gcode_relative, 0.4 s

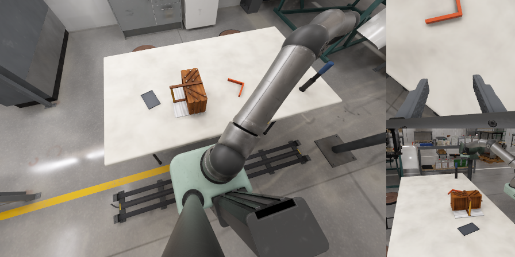R 417 -544 287, 18 18 -97, 70 -72 0, 60. Base. Camera -10 134 794, 39 -11 -91, -28 -96 0

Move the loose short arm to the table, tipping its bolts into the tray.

M100 (base) 0.0 67.6 -0.1
